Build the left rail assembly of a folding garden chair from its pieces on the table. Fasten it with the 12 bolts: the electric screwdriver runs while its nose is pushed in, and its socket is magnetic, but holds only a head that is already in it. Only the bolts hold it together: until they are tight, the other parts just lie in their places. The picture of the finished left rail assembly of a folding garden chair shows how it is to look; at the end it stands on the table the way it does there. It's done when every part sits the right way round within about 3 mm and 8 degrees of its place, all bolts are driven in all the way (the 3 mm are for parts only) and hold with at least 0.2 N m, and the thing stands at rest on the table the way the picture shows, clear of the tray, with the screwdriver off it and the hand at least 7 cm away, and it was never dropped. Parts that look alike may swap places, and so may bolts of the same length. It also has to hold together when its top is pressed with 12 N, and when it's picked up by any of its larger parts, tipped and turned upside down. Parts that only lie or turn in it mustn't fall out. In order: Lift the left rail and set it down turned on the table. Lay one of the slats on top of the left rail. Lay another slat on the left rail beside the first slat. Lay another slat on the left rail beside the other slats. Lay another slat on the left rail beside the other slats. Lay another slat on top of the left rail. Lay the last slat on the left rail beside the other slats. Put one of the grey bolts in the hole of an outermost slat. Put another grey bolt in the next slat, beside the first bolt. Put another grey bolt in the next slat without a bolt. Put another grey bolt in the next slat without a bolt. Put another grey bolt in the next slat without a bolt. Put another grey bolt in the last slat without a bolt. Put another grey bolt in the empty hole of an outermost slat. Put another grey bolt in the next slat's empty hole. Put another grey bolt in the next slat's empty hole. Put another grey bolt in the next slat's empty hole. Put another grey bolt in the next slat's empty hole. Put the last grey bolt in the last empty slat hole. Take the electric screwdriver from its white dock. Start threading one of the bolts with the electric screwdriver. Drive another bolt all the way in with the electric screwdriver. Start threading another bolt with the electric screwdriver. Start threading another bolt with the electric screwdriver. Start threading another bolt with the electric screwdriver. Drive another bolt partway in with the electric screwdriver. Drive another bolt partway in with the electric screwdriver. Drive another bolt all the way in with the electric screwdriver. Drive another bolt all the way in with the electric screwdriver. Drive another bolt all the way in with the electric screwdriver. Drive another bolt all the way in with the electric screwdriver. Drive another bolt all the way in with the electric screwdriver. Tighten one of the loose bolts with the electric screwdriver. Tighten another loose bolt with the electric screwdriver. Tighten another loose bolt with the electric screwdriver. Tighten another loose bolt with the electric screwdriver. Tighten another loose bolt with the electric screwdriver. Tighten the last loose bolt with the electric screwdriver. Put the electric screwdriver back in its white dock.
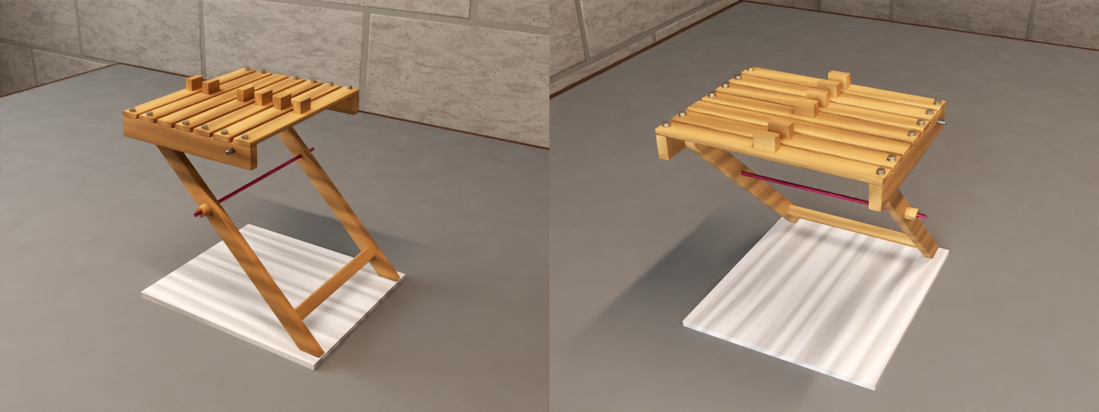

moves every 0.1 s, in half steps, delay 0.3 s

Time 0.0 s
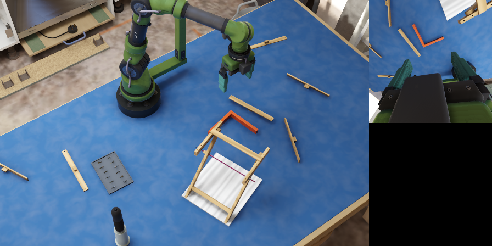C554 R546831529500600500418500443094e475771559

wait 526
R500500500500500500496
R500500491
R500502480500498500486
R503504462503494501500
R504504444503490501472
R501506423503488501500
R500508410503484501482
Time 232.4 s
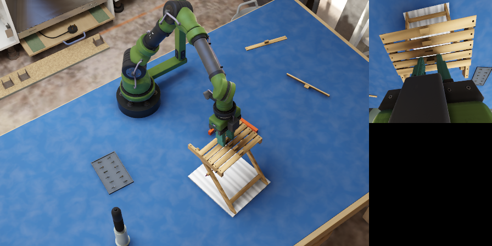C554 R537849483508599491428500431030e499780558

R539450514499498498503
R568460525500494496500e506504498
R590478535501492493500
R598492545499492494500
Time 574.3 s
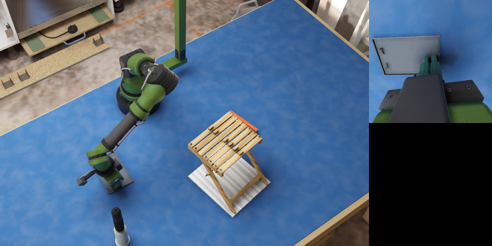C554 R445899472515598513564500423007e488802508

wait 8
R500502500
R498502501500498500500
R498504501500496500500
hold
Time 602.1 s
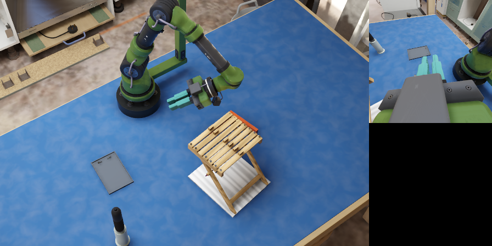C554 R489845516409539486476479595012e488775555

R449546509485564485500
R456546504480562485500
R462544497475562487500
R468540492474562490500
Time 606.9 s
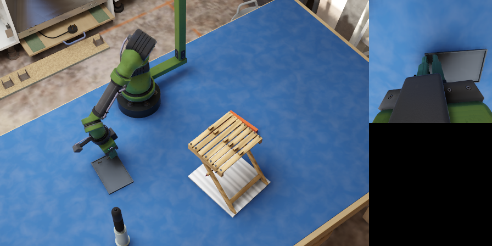C554 R439896501516598512560500420012e472782525

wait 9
R502502499
R502508499500502500500
R503512501500504500500
R503512501
R502508499500504500497
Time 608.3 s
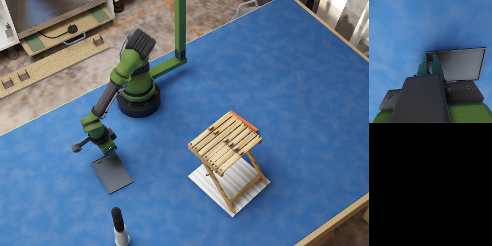C554 R439896501516598512560500420012e472782525

R501502497500508500500
R501500497500512500506e513506494
R502500495500514500500
R503500497500512500500e517508493
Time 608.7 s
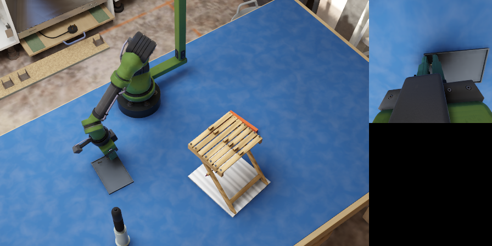C554 R439898501516598512558500419012e472783523

hold
R500502500500502500500e515508494
R500504500
Re512508493
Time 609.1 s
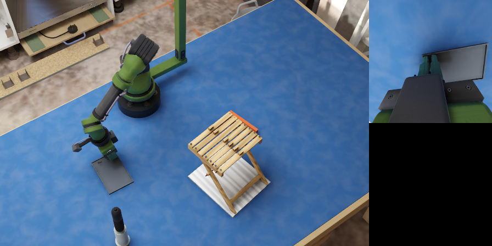C554 R440898500517598510550500414008e475784521

R500504500
hold
R500502500
hold
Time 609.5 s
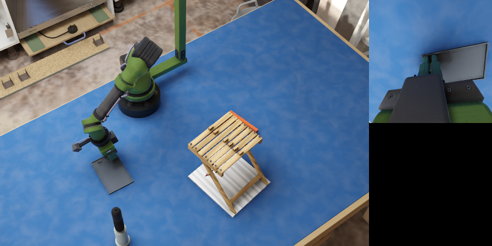C554 R440899500518598510550500413008e477786520

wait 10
R500502500500498500500
hold
hold
R500502500500500500492
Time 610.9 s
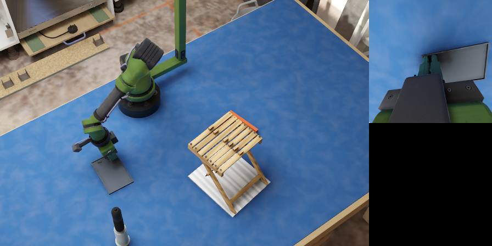C554 R440899500517598510550500413008e477786519

hold
hold
hold
hold
hold
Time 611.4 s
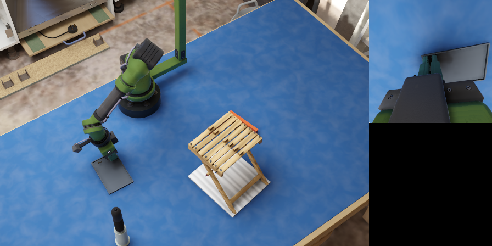C554 R440899500517598510550500414008e477786519

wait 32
R500498500
R500490500
R500474500500496500500
R505454502502488499500e522486530
R518446505506476499500
R533458510514458496500
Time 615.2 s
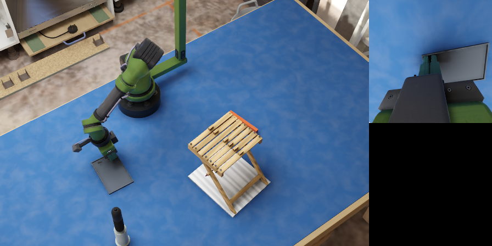C554 R440899500517598510550500414006e477786520

R539472516519442494500
R538478518520434496500
R535480520521434498500
R530480520521436498500
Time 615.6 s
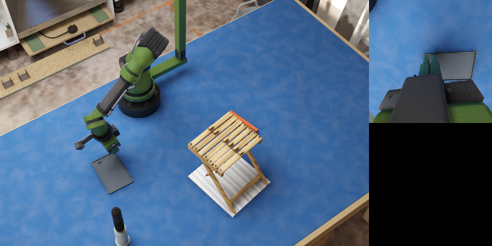C554 R443889501516597517565503424006e481782527

R527478521522436499500
R522474521523438499500
R520474522524438500500
R519472522525438502500
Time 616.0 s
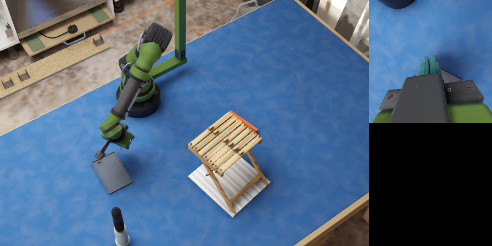C554 R451884505504593537593510465006e484781532

R517470523528438503500
R514470522528438503500e501490523
R516468521528440505500
R517466519529440507500
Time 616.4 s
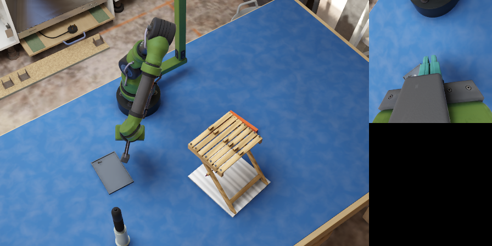C554 R455879510483585550598512513006e487780537

R518464516527438508500
R522462515526438509500
R526462510524440511500
R530460504522440515500
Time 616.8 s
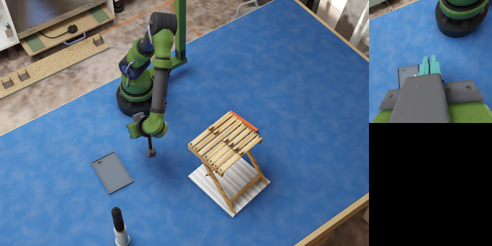C554 R459872515456573552581508557006e488778543

R534458498518438516500
R541456493514436518500
R550454489512436519500
R560454487506438519500
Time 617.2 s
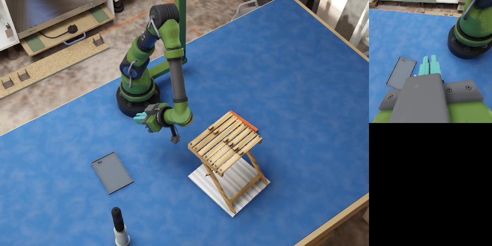C554 R464863517429560537546500589006e489776551

R570456485502438519500e498498525
R582456482497436519500e499498518
R592456480494436520500e506502513
R599458481489438520500e514504507
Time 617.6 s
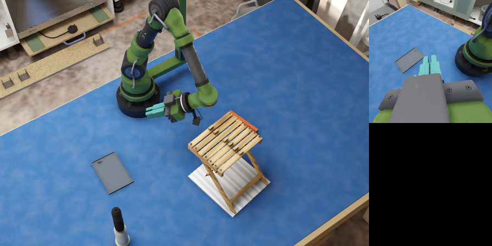C554 R475853515412547503501496600006e489775558

R604460483486442517500
R608466483483446516500e529512507
R612472486483448516500e535516500
R613478488482452514500
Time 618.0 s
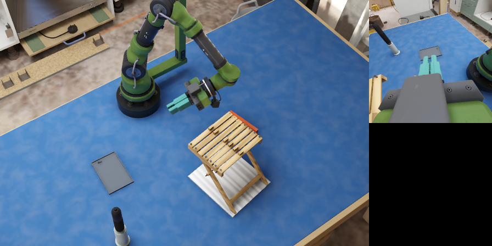C554 R494844511415534459455497589006e490775561

R615484489481454512500e545524504
R615490489480456513500
R609496490481460512500e549532503
R593508494485466511500e546532495
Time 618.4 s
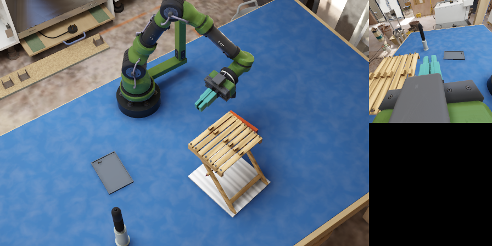C554 R518837508435518426425500566006e497778563

R569520494488476507500
R538526497493486505500
R513524499
R500516500
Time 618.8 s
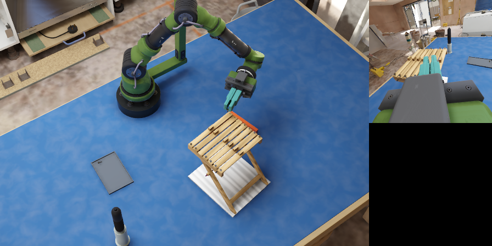C554 R541837507458502409409500542006e507785563

hold
hold
hold
hold
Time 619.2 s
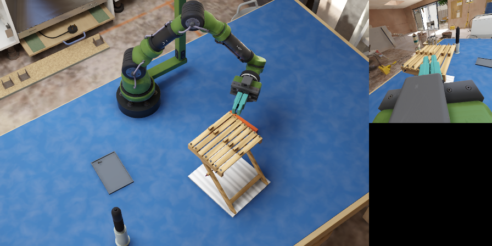C554 R546841506464498407407499536006e511788563

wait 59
R500504500
R497508499
R497508499
R500506500
hold
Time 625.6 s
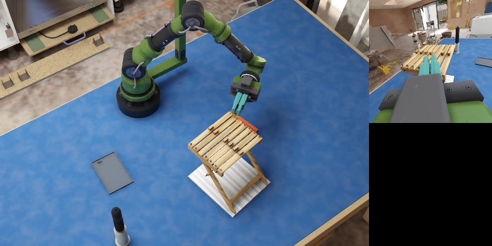C554 R546842506463499407407499537006e511788563

R501504502
hold
R500502500
hold
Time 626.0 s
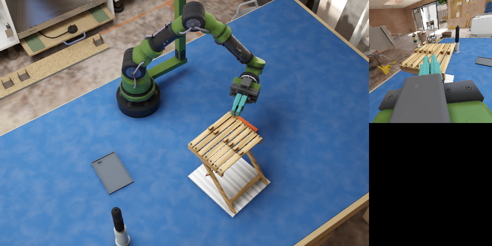C554 R546843506463499407407499537006e512789563

R500502500
R500502500
R500502500
hold
R500502500
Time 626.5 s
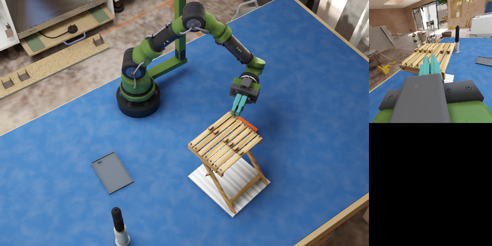C554 R546844506463499407407499537006e512789563

hold
hold
hold
hold
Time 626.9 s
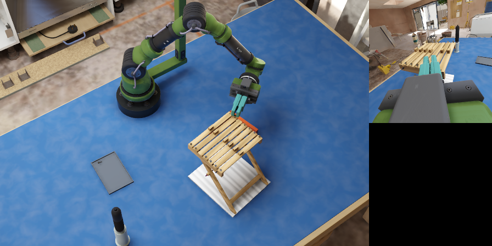C554 R546844506463499407407499537006e513789563

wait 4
R500502500
R500504500
hold
R500502500
R500502500
R500502500
R499502498
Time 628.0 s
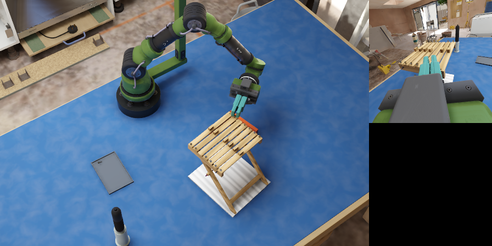C554 R546845506463499407407499537006e513790562

R499502498
R500502500
R501502502
hold
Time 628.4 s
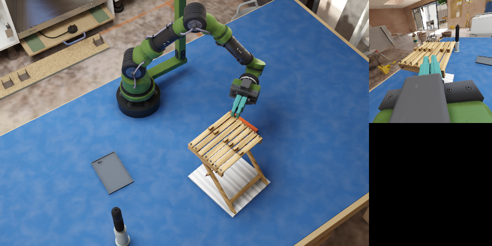C554 R546845506463499407407499537006e513790562

R500502500
hold
R500502500
hold
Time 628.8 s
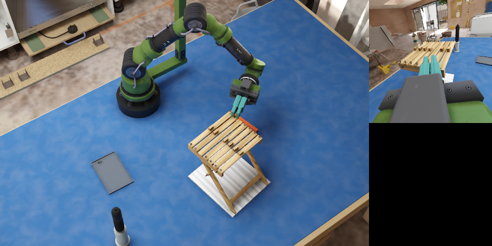C554 R546845506463499407407499537006e513790562

hold
hold
hold
hold
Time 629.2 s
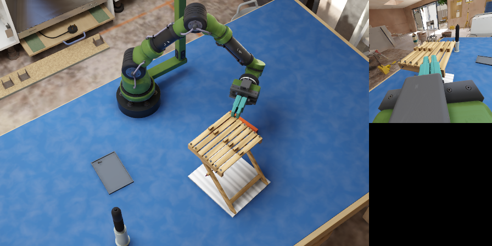C554 R546845506463498407407499537006e513790562

hold
hold
hold
R500502500500500500514
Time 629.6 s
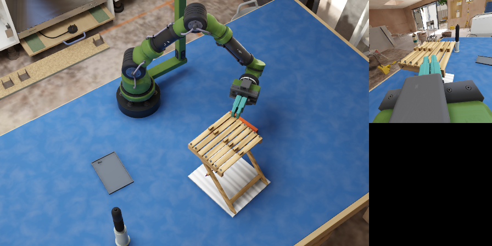C554 R546845506463498407407499537006e513790562

R500502500500500500506
hold
hold
hold
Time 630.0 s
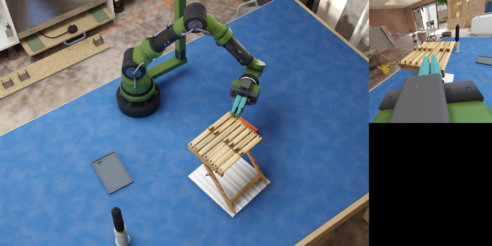C554 R546845506463498407407499537006e513790562

hold
hold
hold
hold
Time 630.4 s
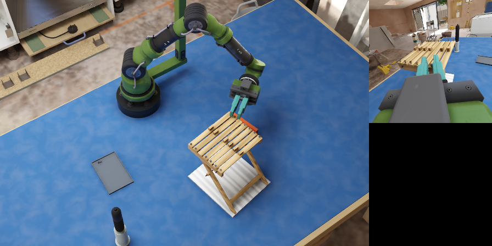C554 R546846506463498407407499537012e514790562

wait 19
R501498502
R501490508
R496480515502504499500
R475468517511516500500
R447464514517526499500
R418470501524538500500
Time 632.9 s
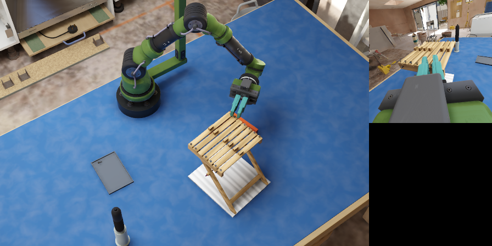C554 R546845507463498407407499537012e513790563

R396482491530546500500
R385492491536548497500
R384500498540548498500
R383508503544546496500
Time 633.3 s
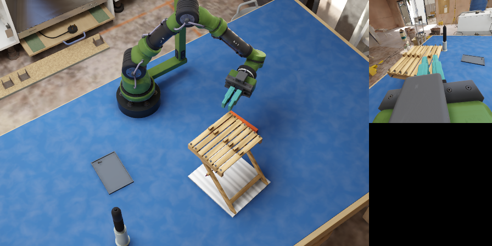C554 R535838509447509415415494552012e506784563

R385516502544542496500
R390526498546536495500
R394536496546530495500
R401544493545526493500
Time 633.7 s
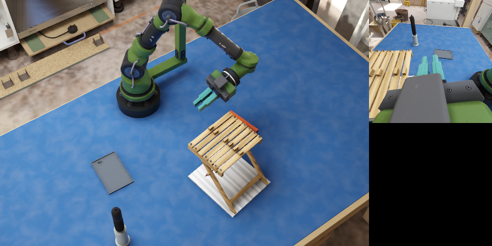C554 R510838508423531444437476574012e493777558

R406552489542520491500
R411560486540516487500
R417566486538512481500
R421570484535510476500
